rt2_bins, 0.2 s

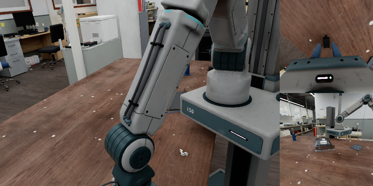R 543 164 40, 0 0 -100, 7 -100 0, 36. Base. Camera 671 441 497, -46 -80 -40, -85 52 -7

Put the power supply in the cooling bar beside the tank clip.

0 130 128 121 128 128 125 172 128 128 128
